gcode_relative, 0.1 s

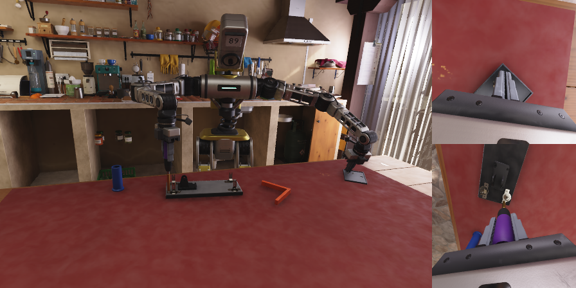R 530 -266 928, 0 1 -100, 82 57 0, 30. L 265 616 778, -41 -6 -91, -13 99 0, 2. Base. Camera 1499 -141 1274, -96 6 -29, 5 100 3

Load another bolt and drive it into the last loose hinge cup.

T1 G91 G1 X0.5 Y-0.2 Z-1.9 A0.0 B0.0 C0.0 S0.0
T2 G91 G1 X0.0 Y0.0 Z0.0 A0.0 B0.0 C0.0 S0.0
